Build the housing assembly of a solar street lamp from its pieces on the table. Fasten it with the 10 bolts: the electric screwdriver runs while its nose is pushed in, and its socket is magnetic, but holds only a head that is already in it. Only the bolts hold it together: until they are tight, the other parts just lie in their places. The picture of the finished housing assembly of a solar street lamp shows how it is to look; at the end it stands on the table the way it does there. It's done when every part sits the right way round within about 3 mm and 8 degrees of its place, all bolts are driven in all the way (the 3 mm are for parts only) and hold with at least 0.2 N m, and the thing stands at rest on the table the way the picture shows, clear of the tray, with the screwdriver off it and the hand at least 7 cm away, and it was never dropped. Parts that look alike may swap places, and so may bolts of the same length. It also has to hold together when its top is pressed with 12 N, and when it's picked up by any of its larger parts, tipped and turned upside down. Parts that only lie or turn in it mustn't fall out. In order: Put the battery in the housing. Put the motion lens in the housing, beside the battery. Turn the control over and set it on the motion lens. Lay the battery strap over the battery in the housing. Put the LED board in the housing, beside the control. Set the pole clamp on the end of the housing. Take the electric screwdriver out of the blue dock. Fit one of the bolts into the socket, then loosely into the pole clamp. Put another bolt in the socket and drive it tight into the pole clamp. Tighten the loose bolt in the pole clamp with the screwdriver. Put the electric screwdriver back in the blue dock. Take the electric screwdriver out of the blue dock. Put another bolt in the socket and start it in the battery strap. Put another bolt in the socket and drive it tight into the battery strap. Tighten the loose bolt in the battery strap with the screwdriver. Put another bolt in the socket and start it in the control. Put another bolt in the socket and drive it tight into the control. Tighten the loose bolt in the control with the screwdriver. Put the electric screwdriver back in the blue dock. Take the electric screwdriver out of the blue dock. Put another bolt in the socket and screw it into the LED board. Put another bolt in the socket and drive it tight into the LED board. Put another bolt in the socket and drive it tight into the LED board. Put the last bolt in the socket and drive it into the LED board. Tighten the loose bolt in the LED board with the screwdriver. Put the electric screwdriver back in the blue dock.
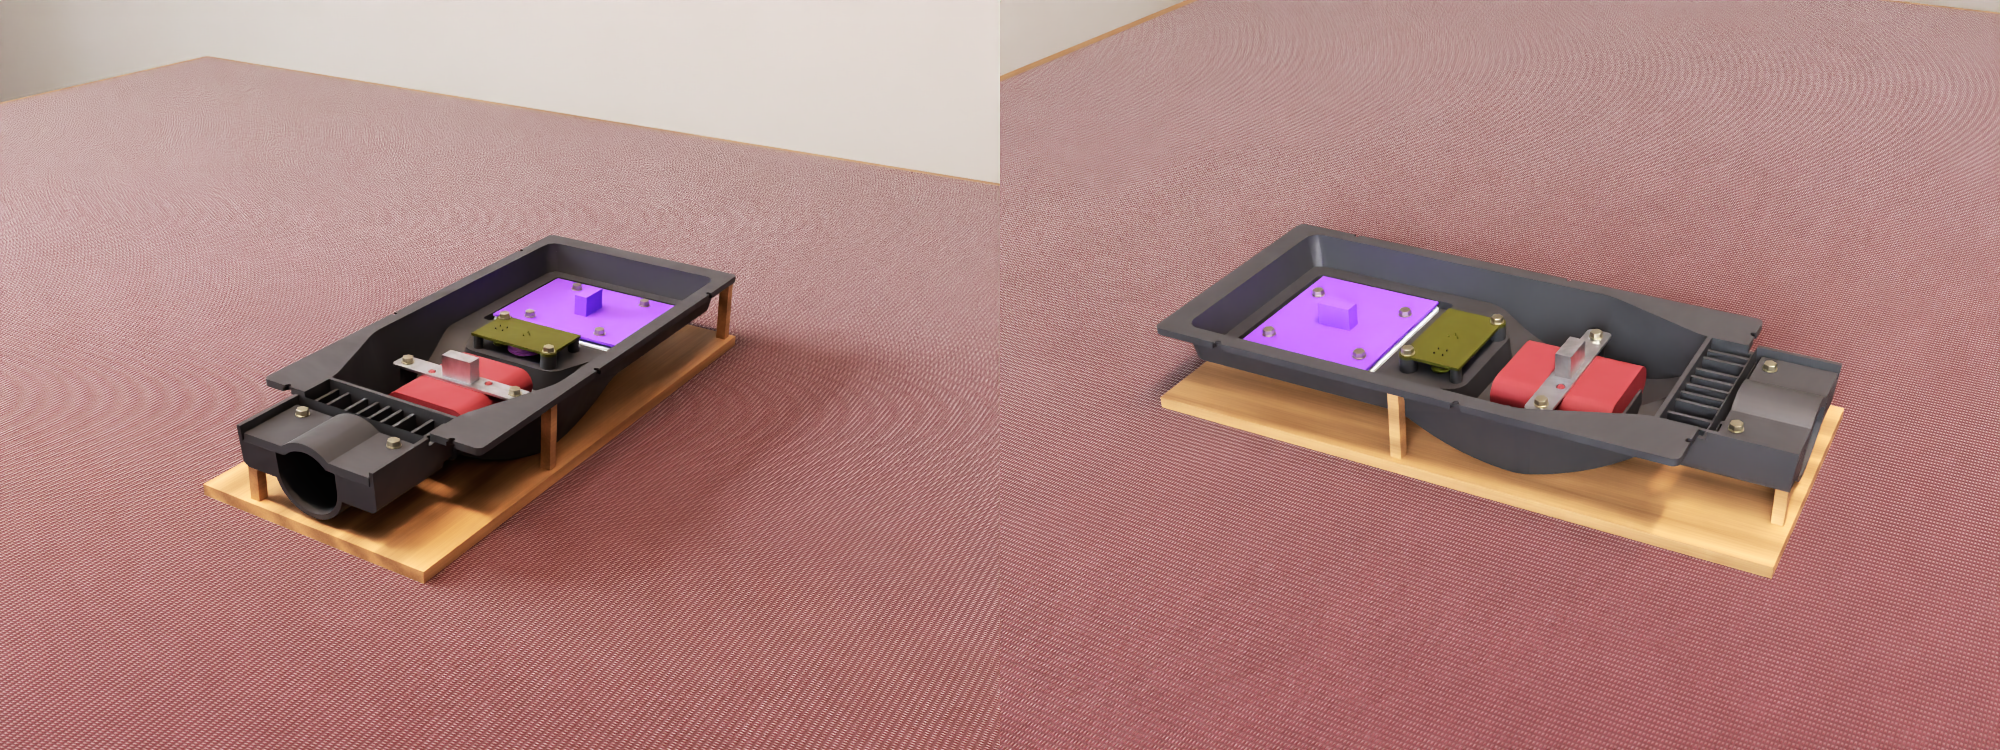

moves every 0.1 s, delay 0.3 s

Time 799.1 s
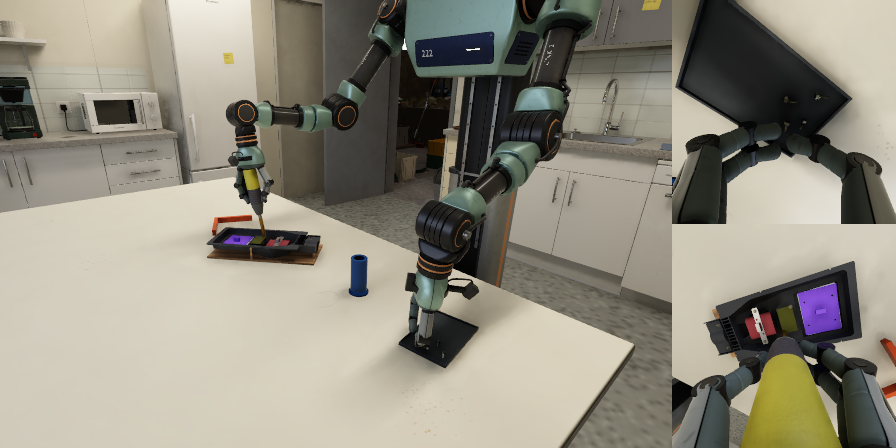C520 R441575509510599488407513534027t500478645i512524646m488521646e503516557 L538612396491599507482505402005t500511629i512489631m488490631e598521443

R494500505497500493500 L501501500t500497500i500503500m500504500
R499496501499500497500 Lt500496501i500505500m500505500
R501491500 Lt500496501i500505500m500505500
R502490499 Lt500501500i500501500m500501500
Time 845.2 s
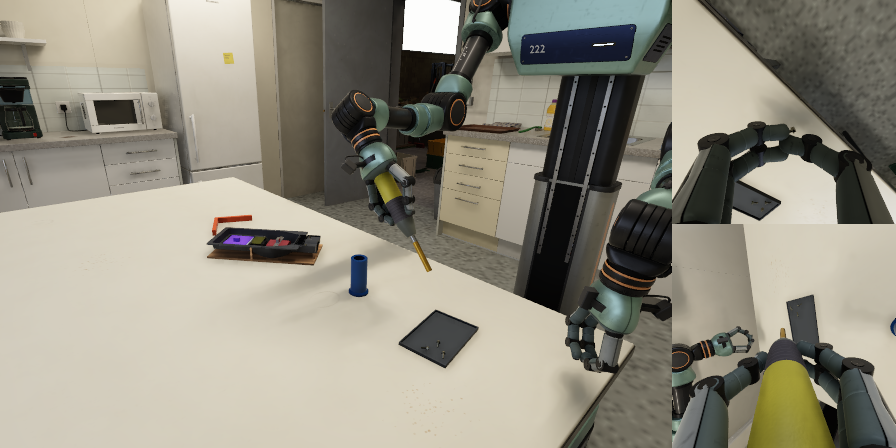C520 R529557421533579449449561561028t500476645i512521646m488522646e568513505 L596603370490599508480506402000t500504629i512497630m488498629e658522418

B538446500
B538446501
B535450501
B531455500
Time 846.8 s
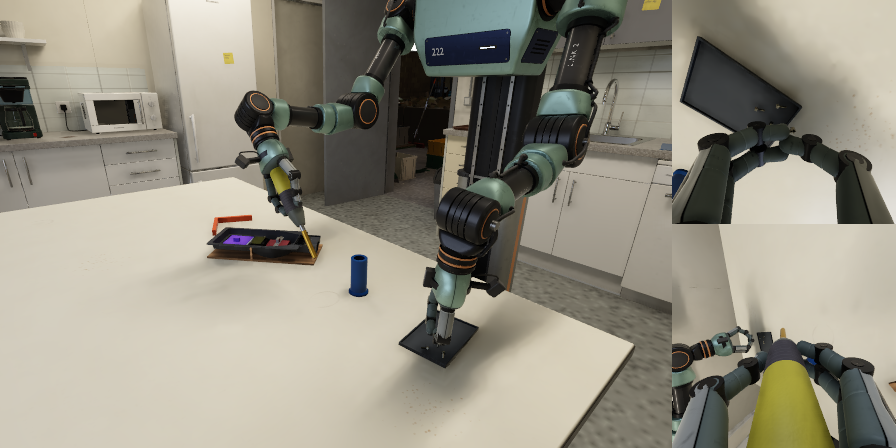C520 R475558437534579449449561561028t500476645i512521646m488522646e514514520 L542603385491599508480506402000t500504629i512497630m488498629e605522433

hold
hold
hold
hold
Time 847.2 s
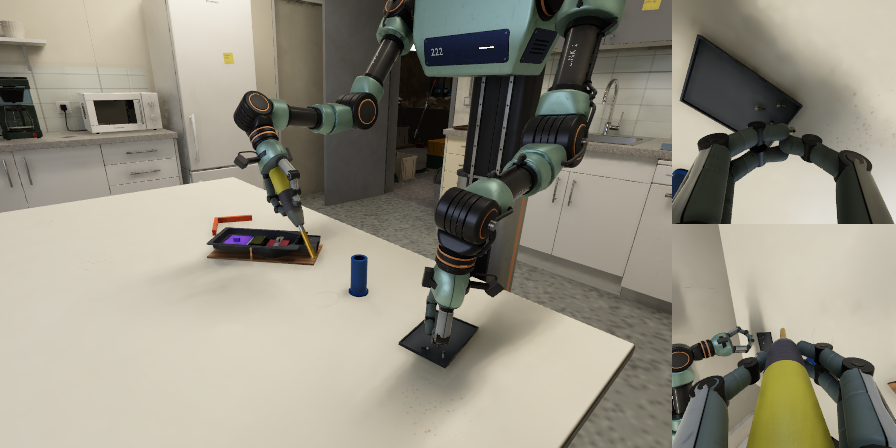C520 R475558437534579449449561561028t500476645i512521646m488522646e514514520 L542603385491599508480506402000t500504629i512497630m488498629e604523433

hold
hold
L500499502500498500500
L497499504501493501500
L494499506503488502500
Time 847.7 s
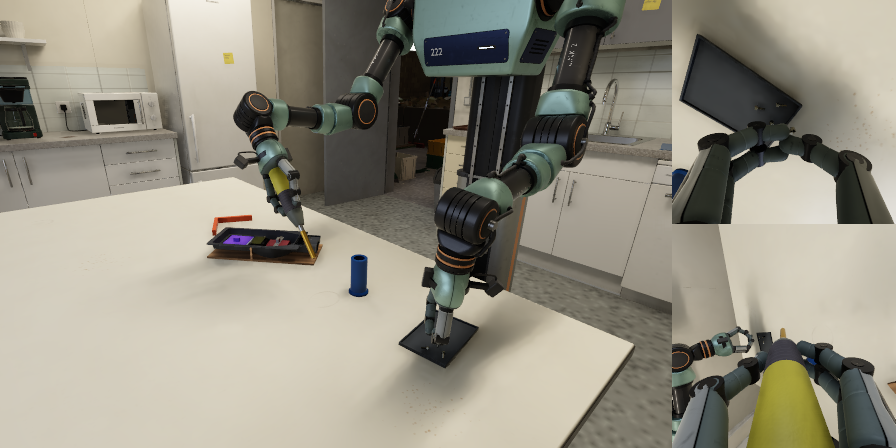C520 R475558437534579449449561561028t500476645i512521646m488522646e514514520 L542603385491599508480506402000t500504629i512497630m488498629e604522433

L492499507504484502500
L492499508504482502500
L491499509504481502500
L492499509505481502500
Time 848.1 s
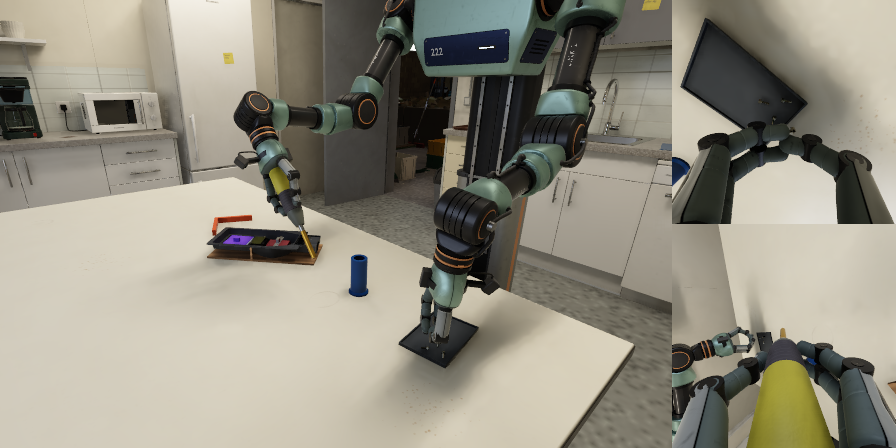C520 R475558437534579449449561561028t500476645i512521646m488522646e514514520 L541603387489599509492509401000t500504629i512497630m488498629e604523434

L491499508506480503500
L491499507506480502500
L491499507506481502500
L490498507506481502500
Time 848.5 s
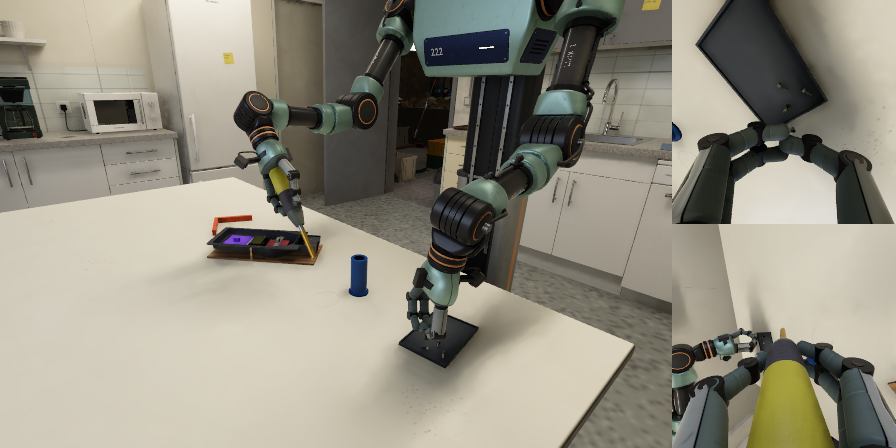C520 R475558437534579449449561561028t500476645i512521646m488522646e514514520 L537603390484598512515514402000t500504629i512497630m488498629e604523435

L491498508506481501500
L491498508506481501500
Rm500481493 L491497508507482501500
L492497508507482501500
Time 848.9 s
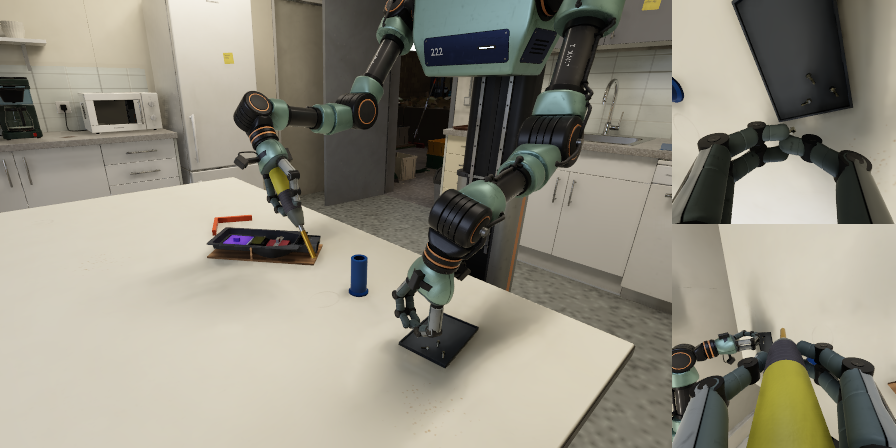C520 R475558437534579449449561561028t500476645i512521646m488522646e514514520 L533603393478596515541523412000t500504629i512497630m488498629e603523435

L491497508507481501500
L491497508508481501500
L491497508508481501500
L492497507508482500500
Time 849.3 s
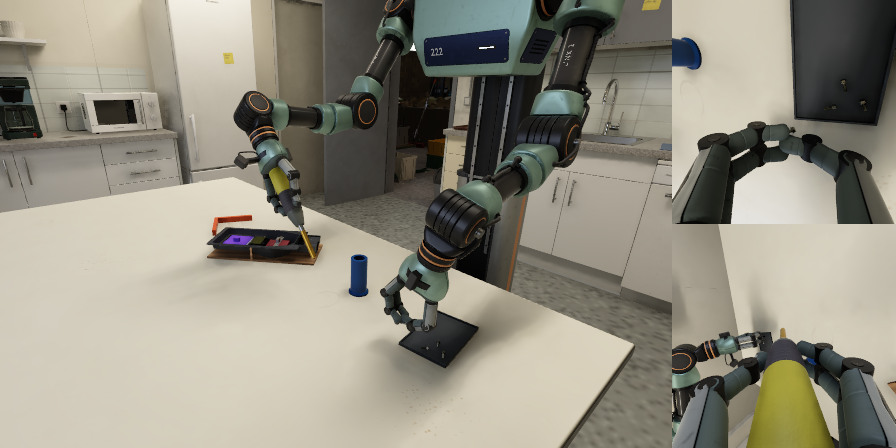C520 R475558437534579449449561561028t500476645i512521646m488522646e514514520 L529602397473594519564532430000t500504629i512497630m488498629e602523436

L492497507508482500500
L491496507509482500500
L492497507509482500500
L492496507509482500500
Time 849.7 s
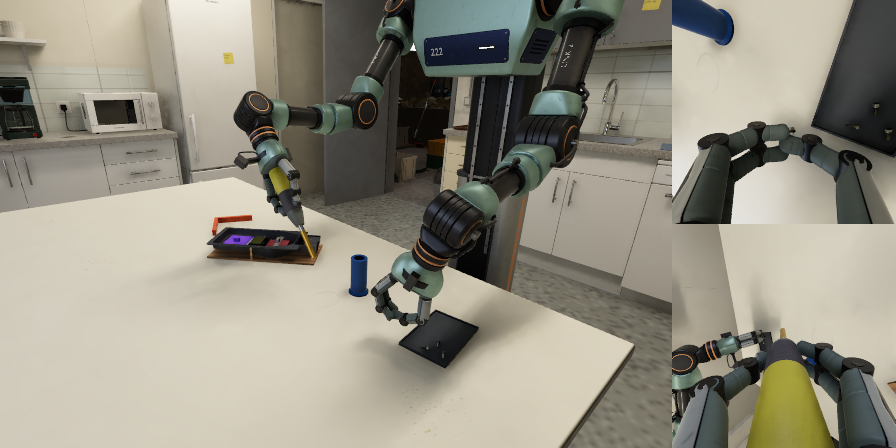C520 R475558437534579449449561561028t500476645i512521646m488522646e514514520 L525602400468592521578538451000t500504629i512497630m488498629e602523437

L493496507509482500500
L492496507510482500500
L492496507510482499500
L492495507510483499500
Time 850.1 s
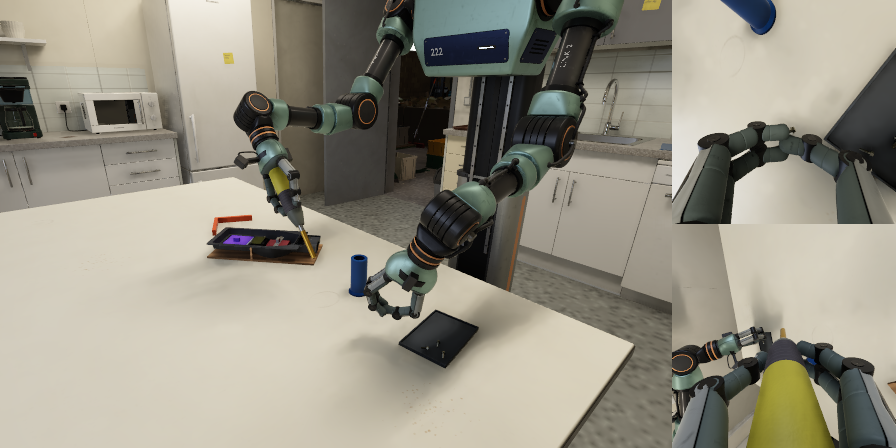C520 R475558437534579449449561561028t500476645i512521646m488522646e514514520 L522601403463590524588542477000t500504629i512497630m488498629e602523437

L492495507510483499500
Ri500478491 L492496506511483499500
L492496506511483499500
L493496505511484499500
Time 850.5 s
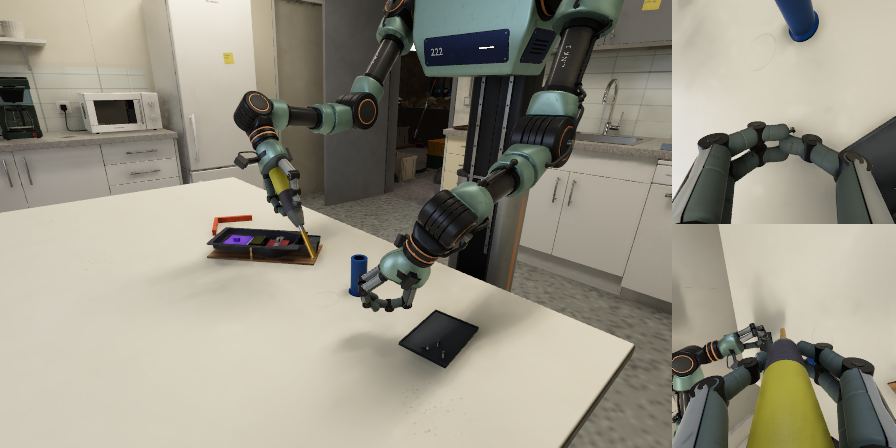C520 R475558437534579449449561561028t500476645i512521646m488522646e514514520 L518599406458587527591542506000t500504629i512497630m488498629e601523438

L493496506511484499500
L493496506511483499500
L493496506511484499500
L493495505512484498500
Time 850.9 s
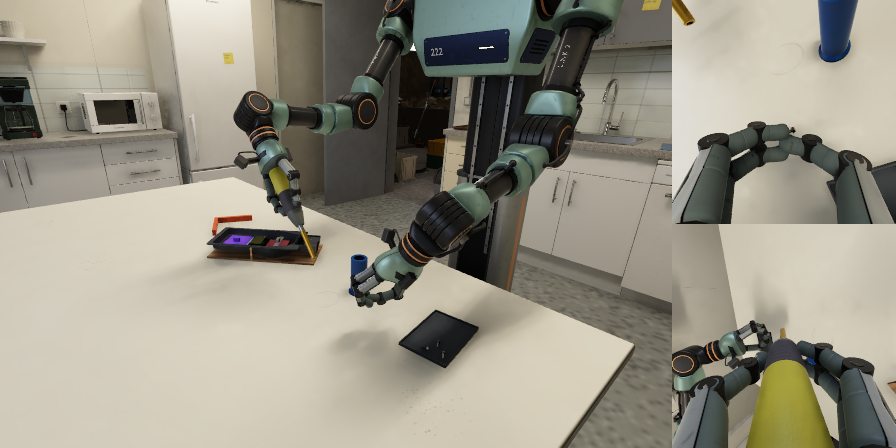C520 R475558437534579449449561561028t500476645i512521646m488522646e514514520 L513597409453583530586535537000t500504629i512497630m488498629e600523439

L492495505512484498500
L492495506512484498500
L493495506512484498500
L494494506512485498500
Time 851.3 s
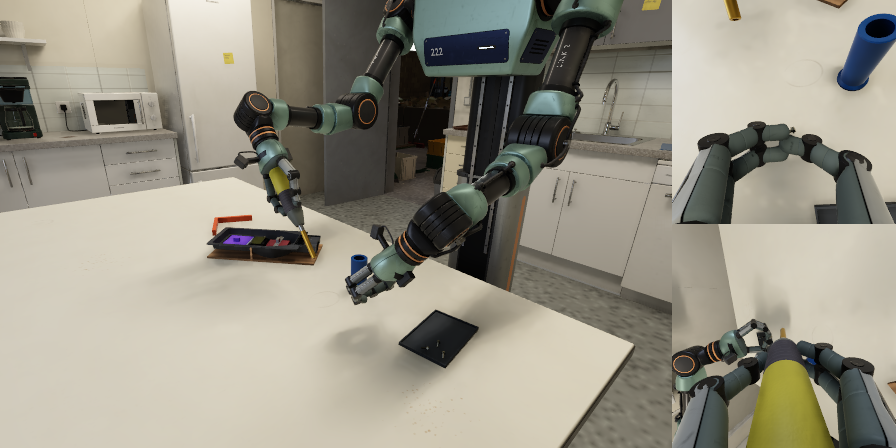C520 R475558437534579449449561561028t500476645i512521646m488522646e514514520 L509596411448579532575524561000t500504629i512497630m488498629e600523439

L494494505512485499500
L493495505513485499500
L493495505513485498500
L494495505513485497500
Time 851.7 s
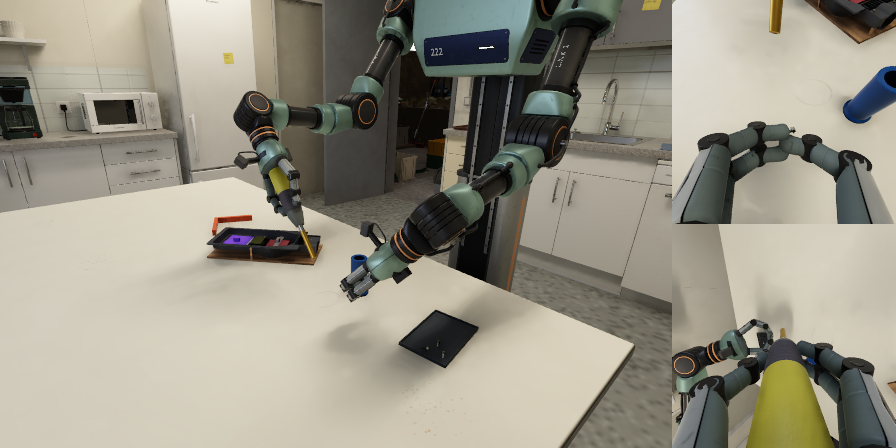C520 R475558437534579449449561561028t500476645i512521646m488522646e514514520 L506594413444576534560510579000t500504629i512497630m488498629e599523440

L495495505513485498500
L495495505514486498500
L494495504514486498500
L493495504514486498500
